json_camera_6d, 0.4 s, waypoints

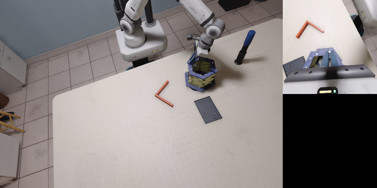R 283 -190 974, -23 47 85, 5 -87 49, 6. Base. Camera 937, -17 -50 -85
{"arm": {"position": [0.283, -0.190, 0.974], "rotation": [-0.971, -0.161, -0.178, 0.054, -0.870, 0.489], "gripper": 0.006}, "base": [0.000, 0.000, 0.000]}

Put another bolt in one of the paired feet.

{"arm": {"position": [0.285, -0.189, 0.974], "rotation": [-0.971, -0.160, -0.177, 0.054, -0.871, 0.489], "gripper": 0.000}, "base": [0.000, 0.000, 0.000]}
